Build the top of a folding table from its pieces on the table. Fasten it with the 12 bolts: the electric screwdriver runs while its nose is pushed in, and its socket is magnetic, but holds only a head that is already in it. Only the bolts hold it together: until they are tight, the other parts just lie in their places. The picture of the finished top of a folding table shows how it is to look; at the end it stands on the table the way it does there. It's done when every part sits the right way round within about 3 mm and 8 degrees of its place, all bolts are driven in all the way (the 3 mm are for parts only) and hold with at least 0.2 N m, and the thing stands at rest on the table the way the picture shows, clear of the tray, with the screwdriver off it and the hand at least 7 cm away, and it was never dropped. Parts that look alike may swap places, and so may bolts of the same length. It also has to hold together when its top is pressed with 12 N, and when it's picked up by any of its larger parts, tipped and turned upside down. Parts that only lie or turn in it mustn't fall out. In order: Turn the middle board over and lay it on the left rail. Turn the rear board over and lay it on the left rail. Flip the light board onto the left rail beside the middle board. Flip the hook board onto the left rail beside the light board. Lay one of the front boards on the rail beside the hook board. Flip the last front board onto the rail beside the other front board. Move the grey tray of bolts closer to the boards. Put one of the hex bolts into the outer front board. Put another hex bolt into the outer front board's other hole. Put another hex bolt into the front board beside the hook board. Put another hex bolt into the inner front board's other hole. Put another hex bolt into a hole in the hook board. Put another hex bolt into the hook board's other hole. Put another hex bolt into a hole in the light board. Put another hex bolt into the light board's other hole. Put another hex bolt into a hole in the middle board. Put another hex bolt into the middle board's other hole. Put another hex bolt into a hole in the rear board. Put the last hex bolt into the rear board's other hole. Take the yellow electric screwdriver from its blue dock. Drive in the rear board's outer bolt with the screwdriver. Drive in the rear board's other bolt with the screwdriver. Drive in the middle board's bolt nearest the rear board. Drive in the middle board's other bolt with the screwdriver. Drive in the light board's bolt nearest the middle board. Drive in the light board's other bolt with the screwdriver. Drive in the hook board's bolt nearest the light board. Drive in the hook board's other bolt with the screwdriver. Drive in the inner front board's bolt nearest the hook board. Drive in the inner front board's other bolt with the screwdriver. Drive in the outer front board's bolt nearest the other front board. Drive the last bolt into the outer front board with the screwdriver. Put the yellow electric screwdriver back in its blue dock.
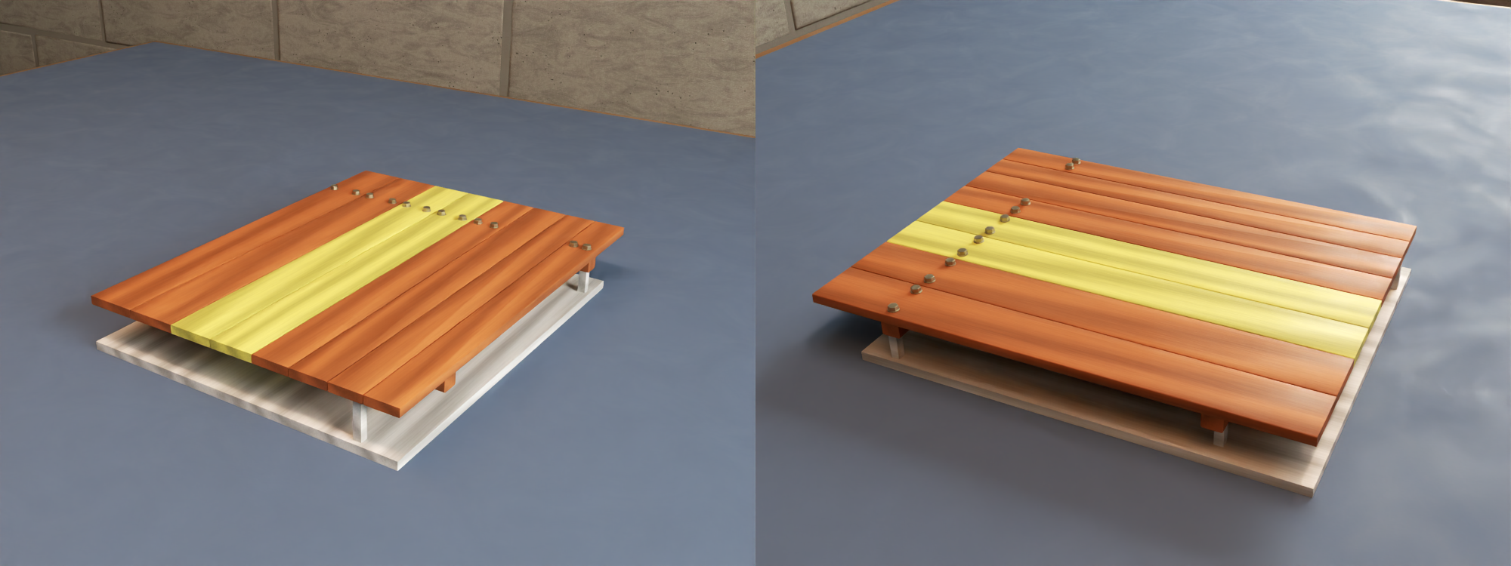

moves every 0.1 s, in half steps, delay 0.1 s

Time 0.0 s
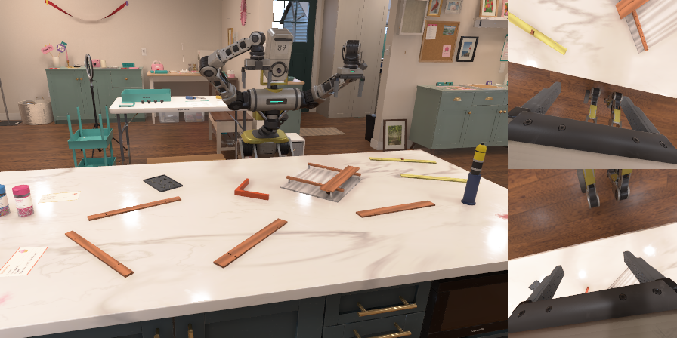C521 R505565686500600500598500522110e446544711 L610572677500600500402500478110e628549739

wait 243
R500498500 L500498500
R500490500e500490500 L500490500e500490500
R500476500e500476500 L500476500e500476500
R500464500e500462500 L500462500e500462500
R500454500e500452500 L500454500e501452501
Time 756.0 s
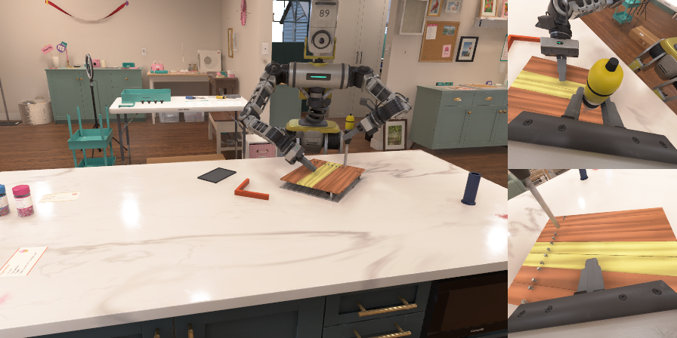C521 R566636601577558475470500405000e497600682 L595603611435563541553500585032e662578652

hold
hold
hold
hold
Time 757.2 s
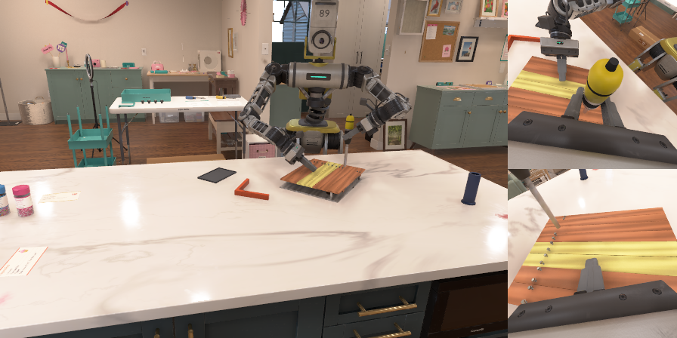C521 R566636601577558475470500405000e497600682 L595603611435563541553500585032e662578652

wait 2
L499500501
L498500507
L498502513
L496502517
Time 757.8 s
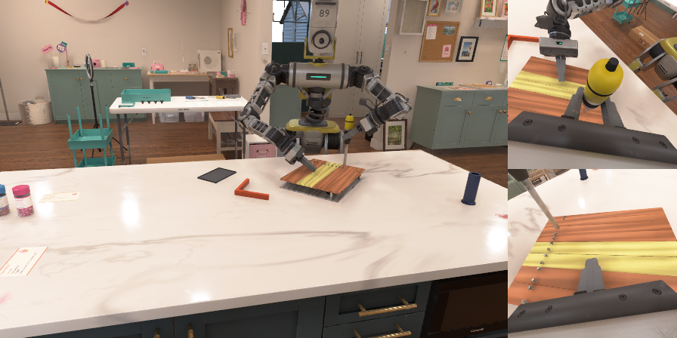C521 R566636601577558475470500405000e497600682 L595603612435564541553500585032e662579653

L498504518
L499506511
L500508503
L499508501
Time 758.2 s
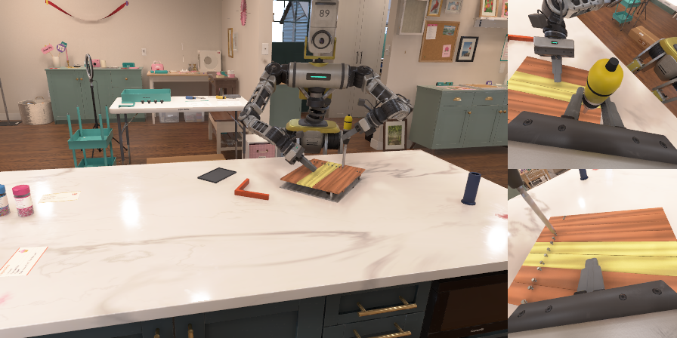C521 R566636601577558475470500405000e497600682 L594604615434563541553500585032e665581654

L499508501
L500506500
hold
L500506500
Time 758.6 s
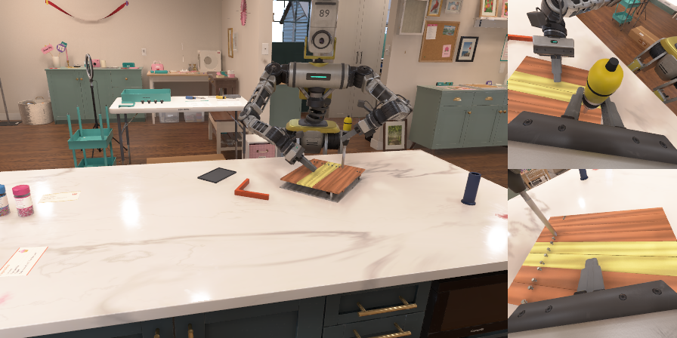C521 R566636601577558475470500405000e497600682 L594605615434563541553501585032e665581655

L499510501
L497512500
L497514500
hold
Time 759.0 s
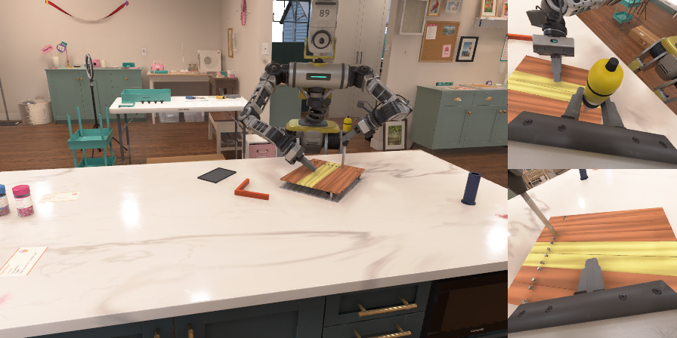C521 R566636601577558475470500405000e497600682 L594606615434563541553500585032e665581655

hold
hold
hold
hold
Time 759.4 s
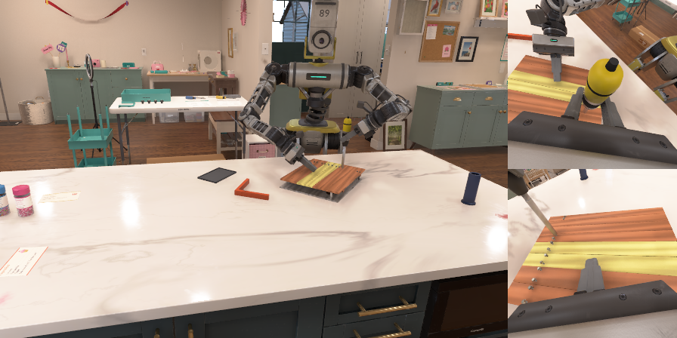C521 R566636601577558475470500405000e497600682 L594606615435563541553500585032e664582655

hold
hold
L500510500
L500512500
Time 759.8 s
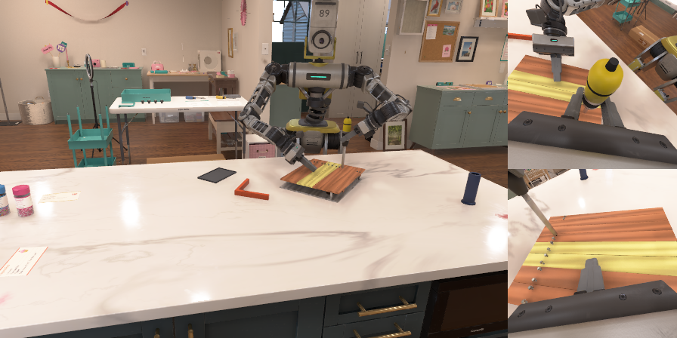C521 R566636601577558475470500405000e497600682 L594606615435563541553500585032e664582655

L499514501
hold
hold
hold
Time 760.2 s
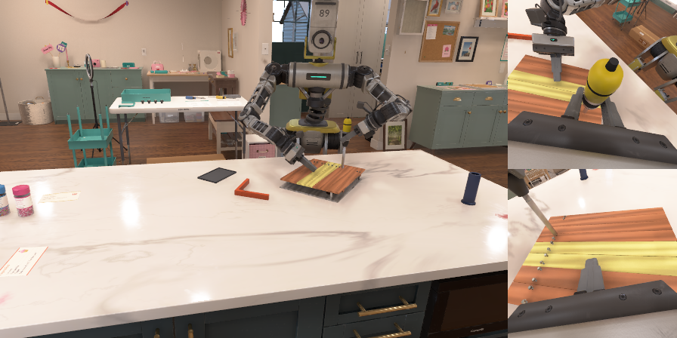C521 R566636601577558475470500405000e497600682 L594607615434564541553501585032e664582655

L499512499
hold
hold
hold
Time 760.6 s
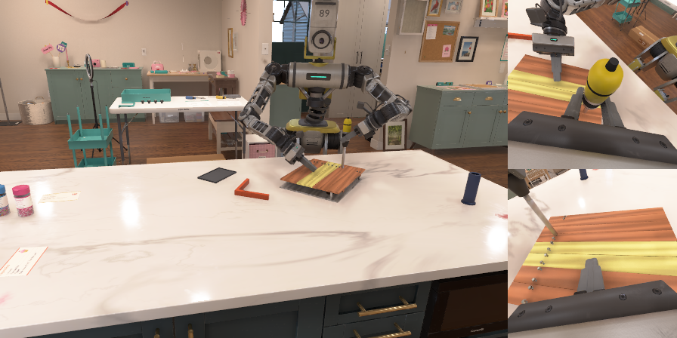C521 R566636601577558475470500405000e497600682 L594607615434563541553500585032e664582655

L500512500
hold
hold
L499512501
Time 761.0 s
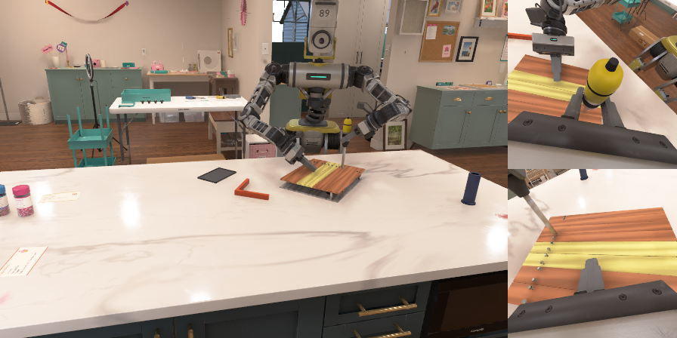C521 R566636601577558475470500405000e497600682 L594607615434563541554500584032e664582655

hold
hold
hold
hold
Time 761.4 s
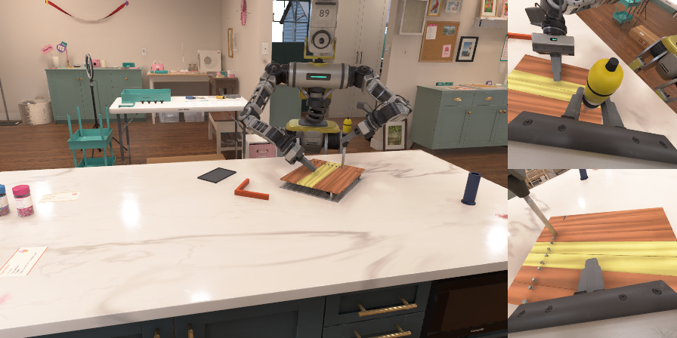C521 R566636601577558475470500405000e497600682 L594607615434563541553501585032e664582655

L499512501
hold
L497512500
hold
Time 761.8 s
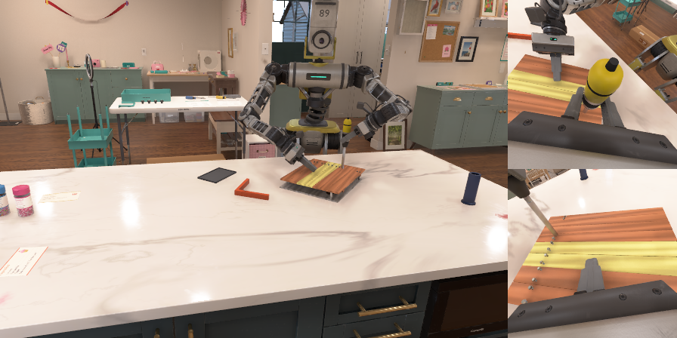C521 R566636601577558475470500405000e497600682 L594607615434563541553501585032e664582655

L499512501
hold
hold
hold
